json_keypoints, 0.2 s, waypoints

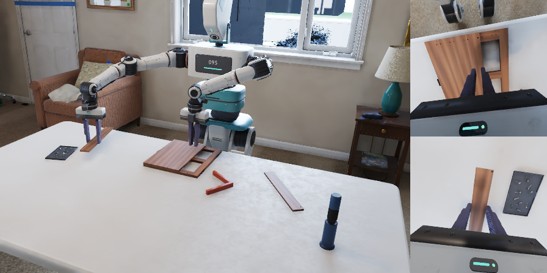R 605 -428 60, 0 2 -100, 28 -96 -2, 44. L 433 29 71, 0 -2 -100, -1 100 -2, 16. Base. Camera 1922 715 767, -86 -36 -37, -40 92 3
{"right": {"points": [604.9, -429.8, 179.9, 596.0, -397.2, 60.5, 613.6, -458.5, 59.5]}, "left": {"points": [432.7, 31.5, 190.8, 432.4, 47.2, 70.4, 432.7, 11.4, 71.1]}, "base": [0.0, 0.0, 0.000]}

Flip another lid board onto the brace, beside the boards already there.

{"right": {"points": [599.8, -414.6, 189.1, 591.1, -376.7, 72.7, 604.2, -425.5, 67.0]}, "left": {"points": [436.3, 60.2, 198.0, 436.0, 84.2, 74.4, 436.6, 8.8, 83.1]}}
